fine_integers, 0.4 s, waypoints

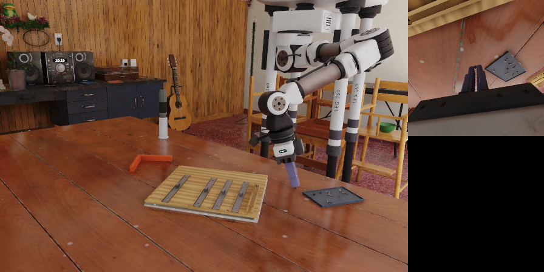R 669 225 77, -12 30 -95, -94 -35 1, 6. Base. Camera 1497 557 439, -76 -60 -27, -62 78 2
66887,22485,7655,-24074,16699,4067,605,0,0,0

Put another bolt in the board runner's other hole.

75052,18565,7243,-26888,18048,-2891,328,4,4,0
